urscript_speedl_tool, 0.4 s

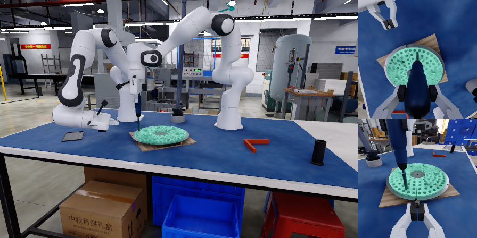R -317 277 1009, 95 17 26, 26 0 -97, 2. L -219 166 1079, 1 100 0, -3 1 100, 36. Camera 380, 0 24 97, 100 -1 0

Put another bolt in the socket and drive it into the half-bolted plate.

speedl(in_tool([0.000, 0.000, 0.000, 0.00, 0.00, 0.00]), a=5) # right
rq_move(255) # right
speedl(in_tool([-0.003, 0.000, 0.007, 0.00, 0.00, 0.00]), a=5) # left
rq_move(170) # left
